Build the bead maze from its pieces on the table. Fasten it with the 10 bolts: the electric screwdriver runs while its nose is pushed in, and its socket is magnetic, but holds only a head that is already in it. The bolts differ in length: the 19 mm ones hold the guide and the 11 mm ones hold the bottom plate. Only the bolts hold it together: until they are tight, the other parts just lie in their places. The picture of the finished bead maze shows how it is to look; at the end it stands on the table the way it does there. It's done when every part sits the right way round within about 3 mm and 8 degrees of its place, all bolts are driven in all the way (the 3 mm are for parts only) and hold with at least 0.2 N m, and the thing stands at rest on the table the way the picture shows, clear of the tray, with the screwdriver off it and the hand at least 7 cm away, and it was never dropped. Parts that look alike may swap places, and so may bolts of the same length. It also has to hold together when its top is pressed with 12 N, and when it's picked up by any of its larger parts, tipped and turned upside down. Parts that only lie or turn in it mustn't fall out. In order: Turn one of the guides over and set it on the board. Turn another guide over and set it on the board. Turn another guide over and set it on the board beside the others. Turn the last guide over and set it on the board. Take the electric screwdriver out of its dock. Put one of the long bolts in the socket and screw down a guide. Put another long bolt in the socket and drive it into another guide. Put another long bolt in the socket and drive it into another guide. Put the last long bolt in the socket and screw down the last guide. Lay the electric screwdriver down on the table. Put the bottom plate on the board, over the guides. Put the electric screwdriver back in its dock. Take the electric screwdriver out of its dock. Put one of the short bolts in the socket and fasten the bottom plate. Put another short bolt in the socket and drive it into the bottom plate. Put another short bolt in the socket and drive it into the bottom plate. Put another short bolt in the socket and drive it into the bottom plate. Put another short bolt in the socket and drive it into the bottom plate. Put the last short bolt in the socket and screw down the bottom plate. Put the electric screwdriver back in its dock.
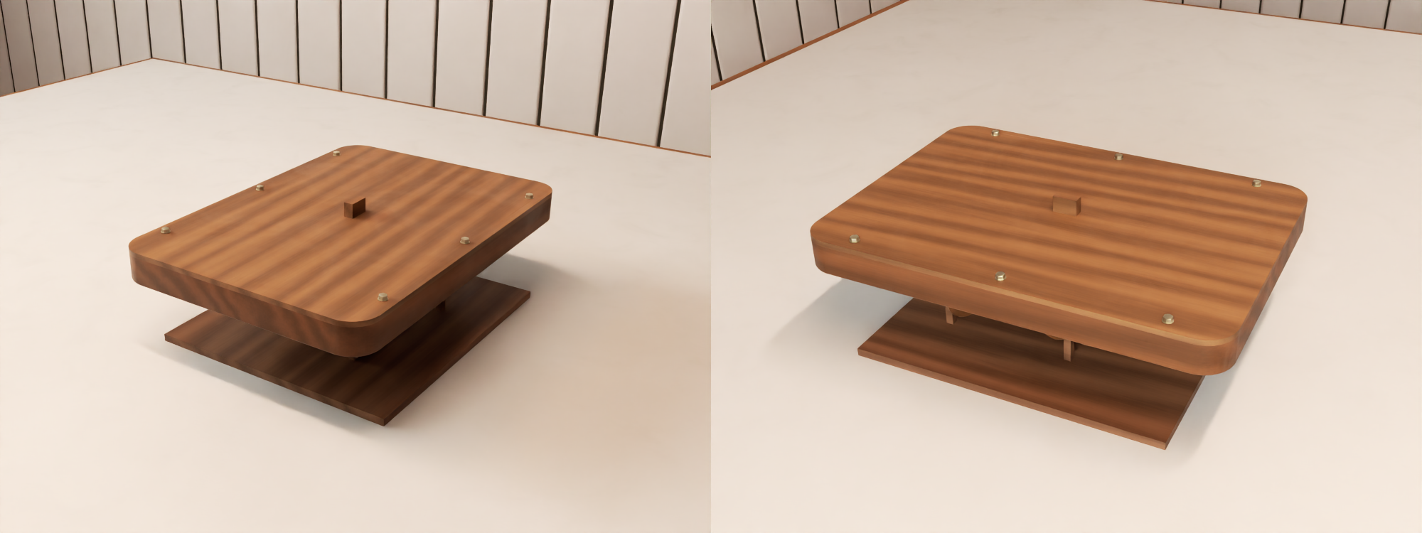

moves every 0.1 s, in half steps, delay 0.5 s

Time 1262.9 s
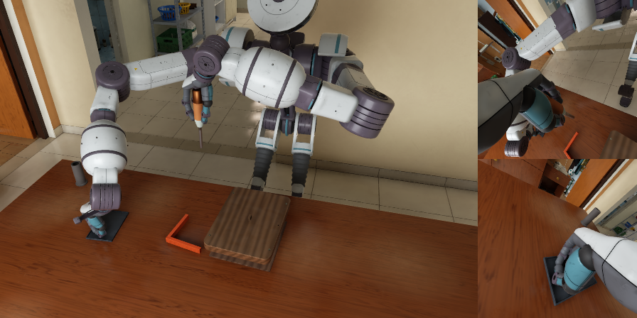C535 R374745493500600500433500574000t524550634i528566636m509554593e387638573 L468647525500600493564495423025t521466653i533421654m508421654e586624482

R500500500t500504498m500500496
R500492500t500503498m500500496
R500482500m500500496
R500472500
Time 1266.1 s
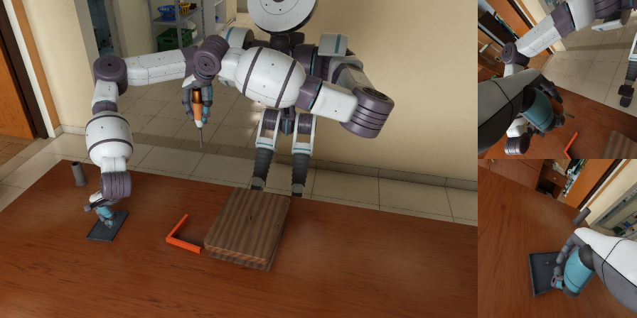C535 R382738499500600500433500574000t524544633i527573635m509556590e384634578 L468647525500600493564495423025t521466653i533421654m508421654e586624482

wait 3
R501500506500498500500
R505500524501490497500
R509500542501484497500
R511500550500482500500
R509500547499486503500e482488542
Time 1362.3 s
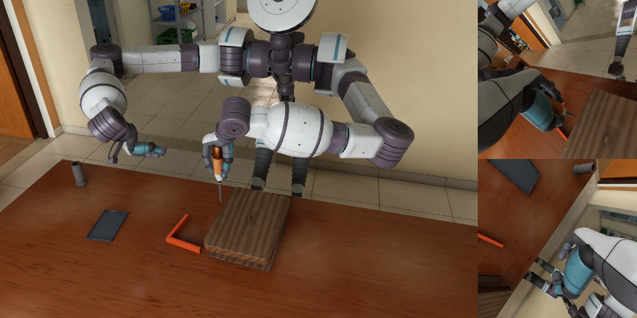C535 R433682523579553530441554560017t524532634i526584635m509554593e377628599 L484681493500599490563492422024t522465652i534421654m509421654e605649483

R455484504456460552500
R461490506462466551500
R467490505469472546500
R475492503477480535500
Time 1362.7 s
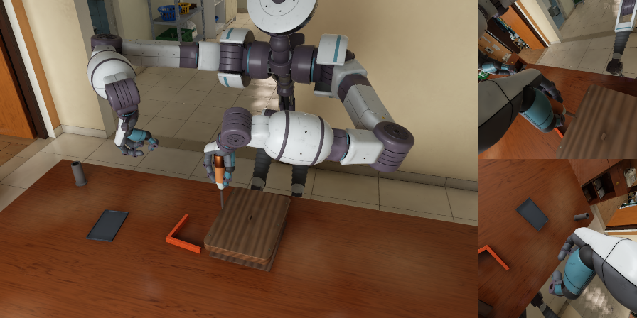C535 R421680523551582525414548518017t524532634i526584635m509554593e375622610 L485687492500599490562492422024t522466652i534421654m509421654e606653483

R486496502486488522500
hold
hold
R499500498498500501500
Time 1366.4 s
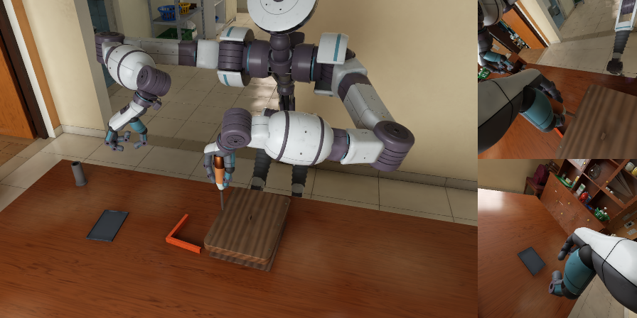C535 R407677523501600500403501476017t524532634i526584635m509554593e373624628 L485687492500599490563492422024t522466653i534421654m509421654e606652483

hold
hold
hold
hold
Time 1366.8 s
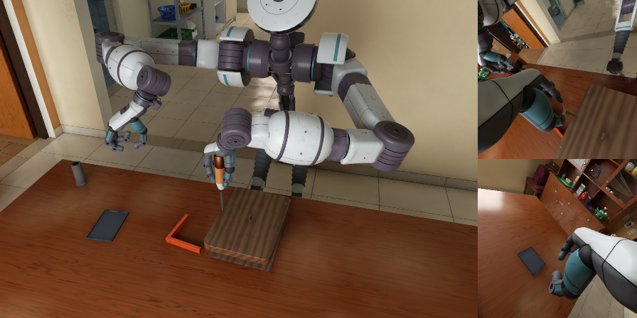C535 R407677523501600500403501476017t524532634i526584635m509554593e373624628 L485687492500599490563492422024t522466653i533421654m509421654e606652483

hold
hold
hold
hold
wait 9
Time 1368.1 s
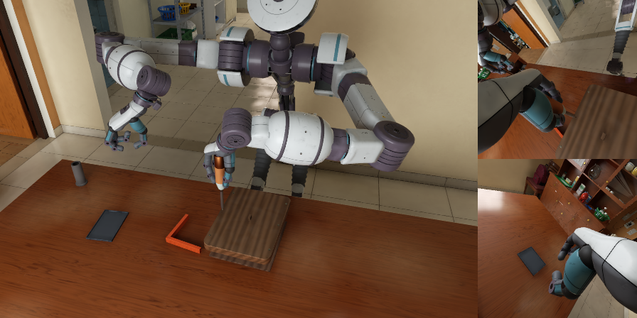C535 R407677523501600500403501476017t524532634i526584635m509554593e373624628 L485687492500599490563492422024t522466653i533421654m509421654e606652483

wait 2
L500500500
L500502500
L500504500
L500506500
L500506500
L500506500
L501504502
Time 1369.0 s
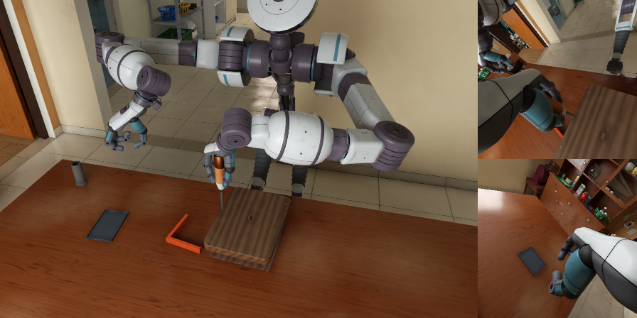C535 R407677523501600500403501476017t524532634i526584635m509554593e373624628 L485687492500599490563492422024t522466653i533421654m509421654e606652483

L501504502
L501502502
L500502500
L500498500
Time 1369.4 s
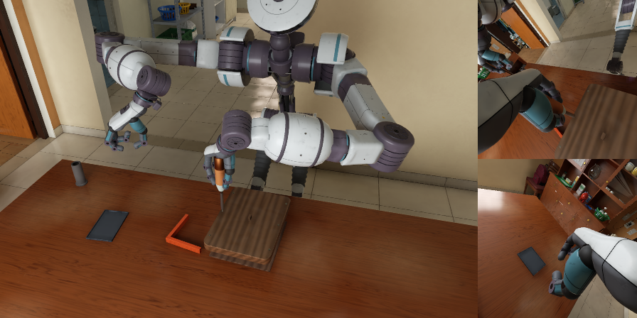C535 R407677523501600500403501476017t524532634i526584635m509554593e373624628 L485689492500599490563492422024t522466653i533421654m509421654e606653483

hold
hold
hold
Lt501476492
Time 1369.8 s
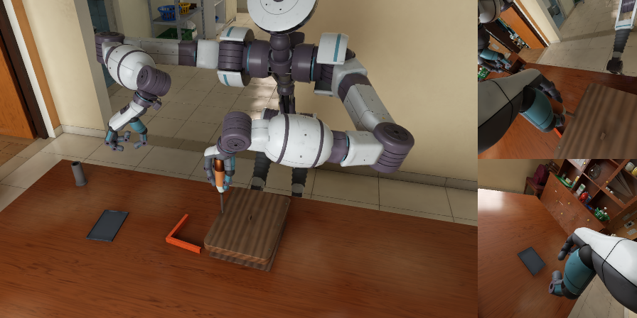C535 R407677523501600500403501476017t524532634i526584635m509554593e373624628 L485690492500599490563492422024t522466653i533421654m509421654e607654484

hold
hold
hold
hold
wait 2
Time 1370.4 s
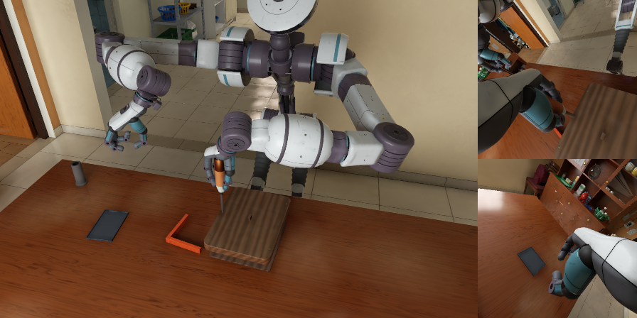C535 R407677523501600500403501476017t524532634i526584635m509554593e373624628 L485690492500599490563492422024t522466653i533421654m509421654e607654484

hold
hold
Lt502476493
hold
hold
Li499512496
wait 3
L500500500
hold
L499500498
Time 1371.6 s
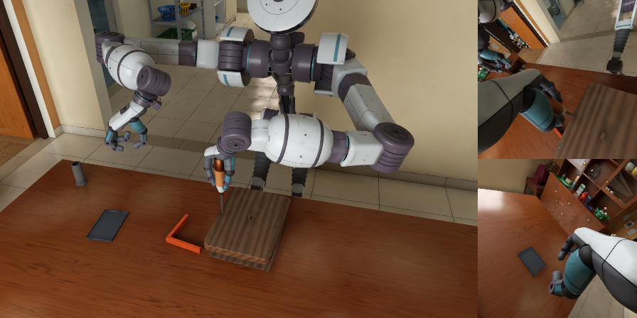C535 R407677523501600500403501476017t524532634i526584635m509554593e373624628 L485690492500599490563492422024t521466653i533421654m509421654e607654484

hold
L501500497
L500500496
L498500496
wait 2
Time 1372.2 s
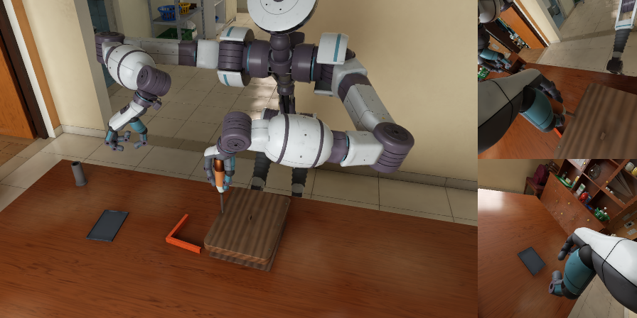C535 R407677523501600500403501476017t524532634i526584635m509554593e373624628 L485690492500599490563492422024t521466653i534421654m509421654e607654484

hold
L499500503
hold
L502498504
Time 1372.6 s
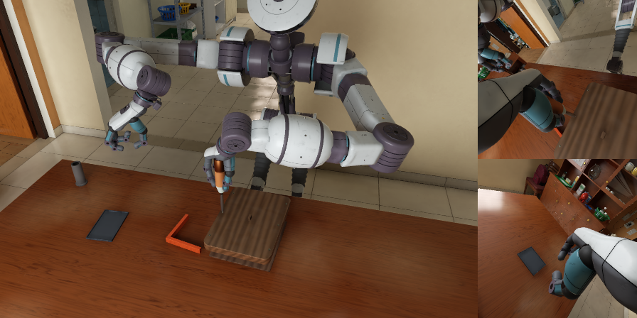C535 R407677523501600500403501476017t524532634i526584635m509554593e373624628 L485690491500599490563492422024t521466653i534421654m509421654e606654484

L502498504
L502498504
L502500504
L504500503
hold
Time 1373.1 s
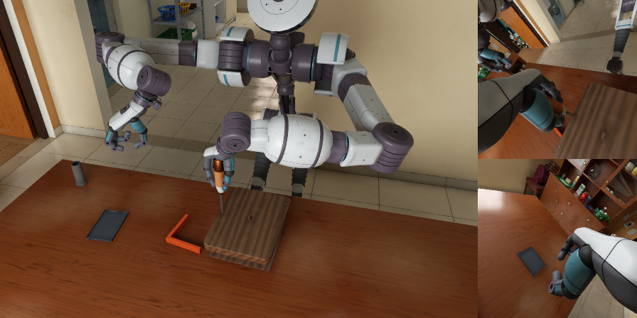C535 R407677523501600500403501476017t524532634i526584635m509554593e373624628 L484690492500599490563492422024t521466653i534421654m509421654e606654484

L502500499t503476492
L499500498
hold
L497498499
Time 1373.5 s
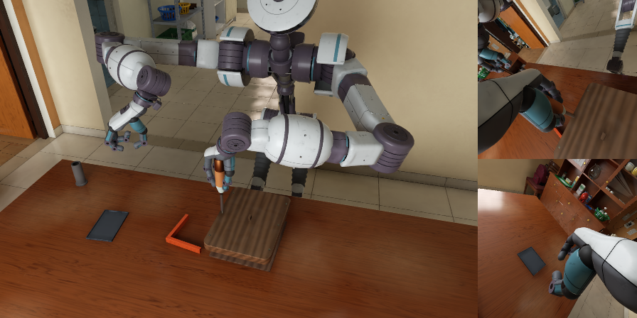C535 R407677523501600500403501476017t524532634i526584635m509554593e373624628 L485690492500599489563492422024t521466653i534421654m509421654e607654484

L500500500
L500500500
hold
hold
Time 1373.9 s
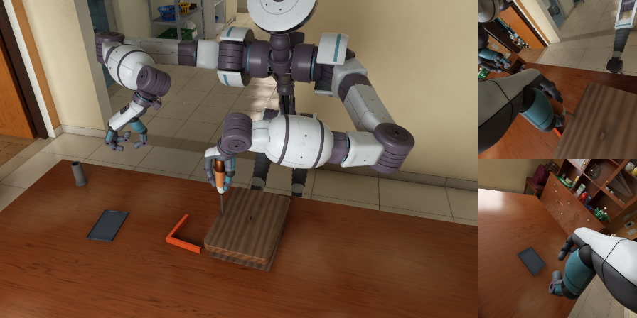C535 R407677523501600500403501476017t524532634i526584635m509554593e373624628 L485691492500599489563492422024t521465652i534421654m509421654e607654484

hold
Li497512496e492538506
hold
hold
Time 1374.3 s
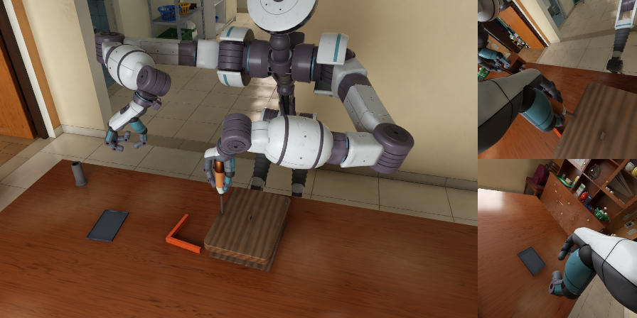C535 R407677523501600500403501476017t524532634i526584635m509554593e373624628 L485691492500599490563492422024t522465652i534421654m509421654e607654484

hold
hold
hold
hold
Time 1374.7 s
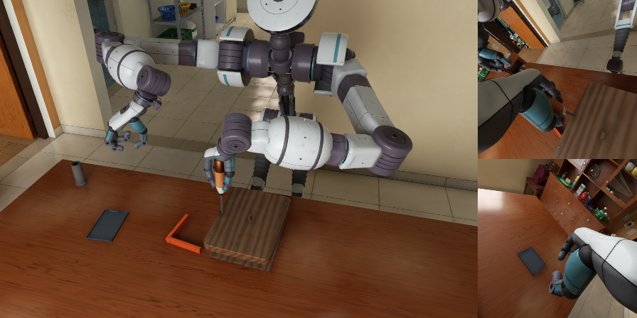C535 R407677523501600500403501476017t524532634i526584635m509554593e373624628 L485691492500599490563492422024t522465652i534421654m509421654e606657484

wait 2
L500502500
L500506500
L500510500
L500512500
hold
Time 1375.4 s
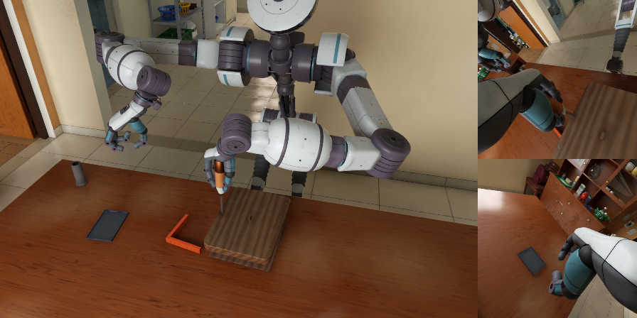C535 R407677523501600500403501476017t524532634i526584635m509554593e373624628 L485691492500599490563492422024t522465652i533421654m509421654e606659484

L500508500
hold
L500508500
L500510500
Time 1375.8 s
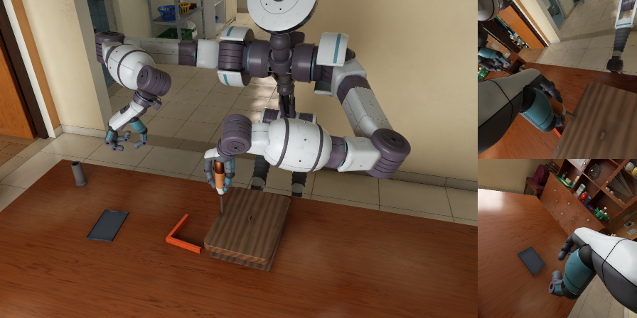C535 R407677523501600500403501476017t524532634i526584635m509554593e373624628 L485692492500599490563492422024t522465652i533421654m509421654e606660485

hold
hold
hold
hold
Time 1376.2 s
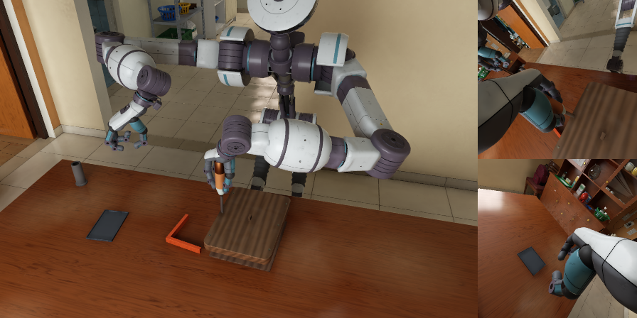C535 R407677523501600500403501476017t524532634i526584635m509554593e373624628 L485692492500599490563492422024t522465652i533421654m509421654e606660485

L500510500
L500510500500502500500
Lt502476493
hold
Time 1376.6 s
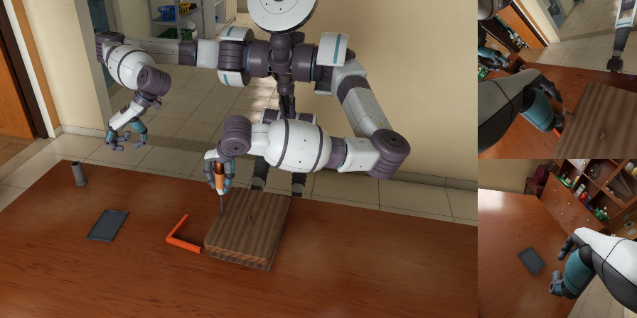C535 R407677523501600500403501476017t524532634i526584635m509554593e373624628 L485693492500599489563492422024t522465652i533421654m509421654e606660485

hold
L502510499
hold
hold
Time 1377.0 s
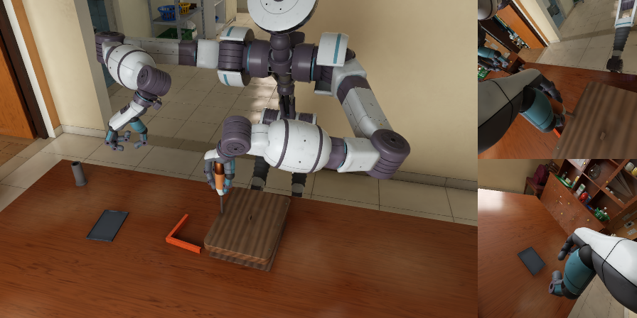C535 R407677523500600500403501476017t524532634i526584635m509554593e373624628 L485693492500599489562492422024t522465652i533421654m509421654e606660485

L499508498
hold
L500510500
Lt501476493
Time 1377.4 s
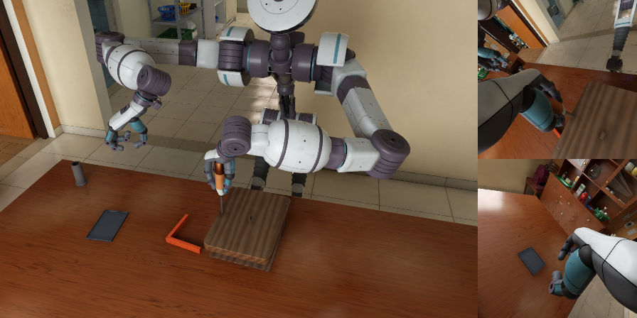C535 R407677523501600500403501476017t524532634i526584635m509554593e373624628 L485693492500599489562492422024t522465652i533421654m509421654e606660485

hold
hold
hold
L499510498t502476493
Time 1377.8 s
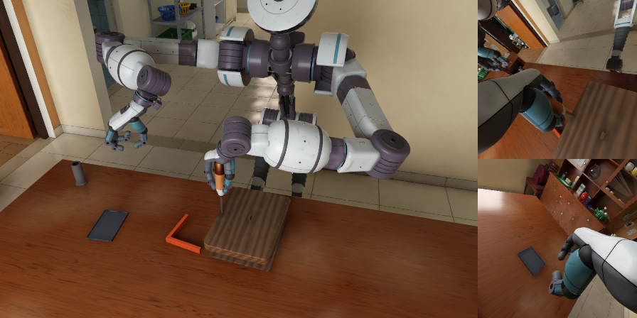C535 R407677523501600500403501476017t524532634i526584635m509554593e373624628 L485693492500599489562492422024t522465652i533421654m509421654e605661485

L499510498502502499500
hold
hold
hold
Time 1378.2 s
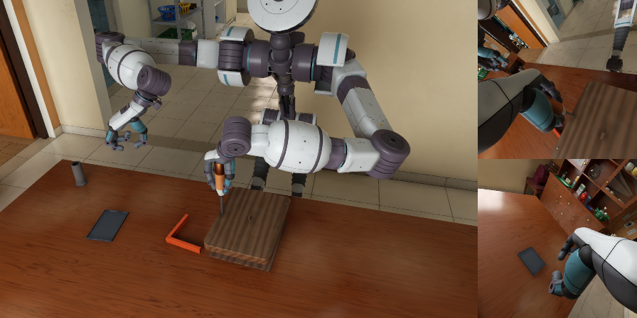C535 R407677523500600500403501476017t524532634i526584635m509554593e373624628 L485694492500599489562492422024t521465652i533421654m509421654e606661485

L500510500
hold
hold
L500498500t495477493m500508497
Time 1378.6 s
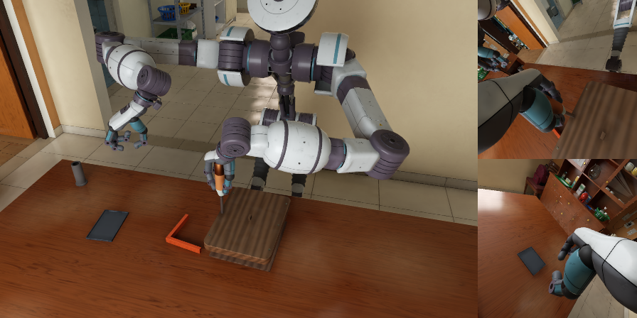C535 R407677523500600500403501476017t524532634i526584635m509554593e373624628 L485694492500599490561492421024t521465652i533421654m509421654e605661485

hold
hold
hold
Li499512497
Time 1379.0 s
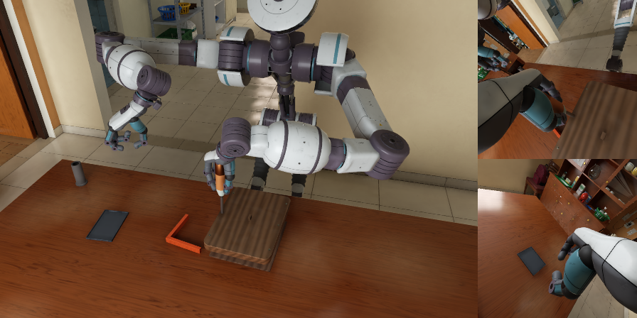C535 R407677523501600500403501476017t524532634i526584635m509554593e373624628 L484694492500599490562492422023t527465652i533419654m509423653e605661485

hold
hold
Lm500510496
hold
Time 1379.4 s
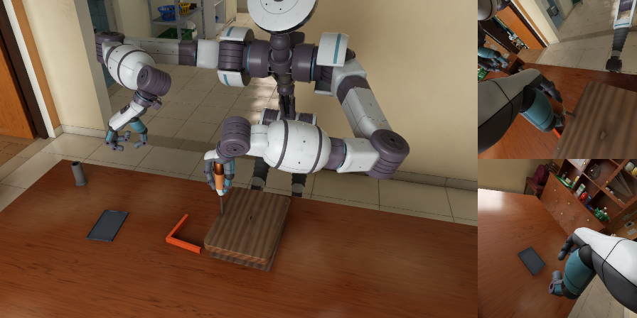C535 R407677523501600500403501476017t524532634i526584635m509554593e373624628 L484693492500599490561492421024t522465652i533420654m509422654e605660485

hold
hold
hold
hold
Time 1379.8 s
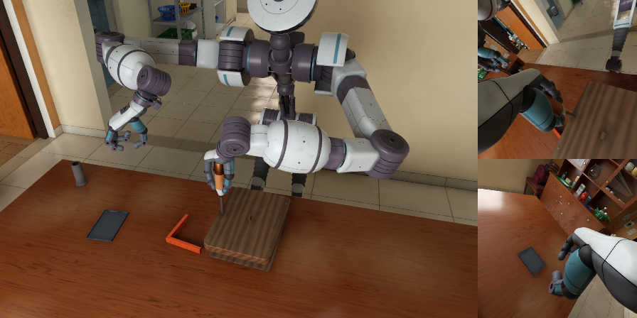C535 R407677523501600500403501476017t524532634i526584635m509554593e373624628 L484693492500599490561492421024t521465652i534421654m509422654e605660485

hold
hold
hold
hold
hold
hold
hold
Lt501476493
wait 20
Lt502476493
hold
hold
hold
hold
hold
hold
hold
hold
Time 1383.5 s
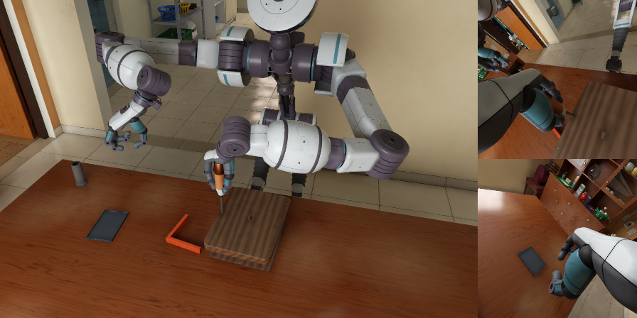C535 R407677523501600500403501476017t524532634i526584635m509554593e373624628 L484693492500599490561492421024t521466653i534421654m509422654e605660485

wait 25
Lt503476493
hold
hold
hold
hold
hold
hold
hold
